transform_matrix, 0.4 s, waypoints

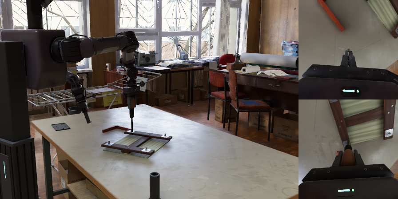R 577 -157 196, -1 0 -100, -100 0 1, 34. L 476 114 80, 1 -41 -91, -72 -63 27, 2. Base. Camera -931 -1360 651, 80 57 -21, 58 -82 0
right matrix: 0.001 -1.000 -0.005 0.577 -1.000 -0.001 -0.003 -0.157 0.003 0.005 -1.000 0.196; gripper: 0.034
left matrix: 0.689 -0.725 0.008 0.476 -0.660 -0.632 -0.406 0.114 0.299 0.275 -0.914 0.080; gripper: 0.002
base: 0.000 0.000 0.000

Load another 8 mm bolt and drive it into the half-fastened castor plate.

right matrix: 0.000 -1.000 0.006 0.577 -1.000 0.000 0.001 -0.158 -0.001 -0.006 -1.000 0.192; gripper: 0.001
left matrix: 0.112 -0.994 0.008 0.491 -0.861 -0.101 -0.499 0.048 0.497 0.049 -0.866 0.095; gripper: 0.000
